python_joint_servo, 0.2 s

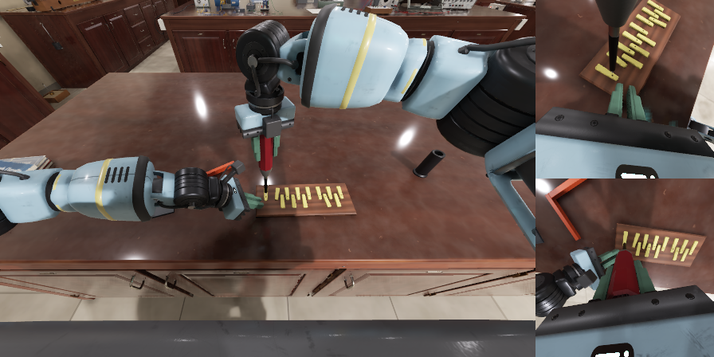R joints 131 8 -94 77 -78 91 47, 538 4 207, 0 0 -100, 38 -93 0, 33. L joints 110 39 -105 111 -116 29 14, 500 29 42, 27 -65 -71, -93 -38 0, 9. Torso joints 369. Base. Head 0 50. Camera 205 0 506, 64 0 -77, 0 -100 0
right.servo_j([2.294, 0.147, -1.635, 1.351, -1.368, 1.583, 0.813])
right.gripper.move(0.033)
left.servo_j([1.914, 0.685, -1.827, 1.940, -2.027, 0.508, 0.249])
left.gripper.move(0.009)
torso.move(0.369)
base.move(0.000, 0.000, 0.000)
head.move(-0.002, 0.873)

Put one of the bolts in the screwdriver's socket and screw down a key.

right.servo_j([2.294, 0.146, -1.634, 1.350, -1.367, 1.583, 0.813])
right.gripper.move(0.000)
left.servo_j([1.901, 0.686, -1.828, 1.935, -2.039, 0.501, 0.248])
left.gripper.move(0.010)
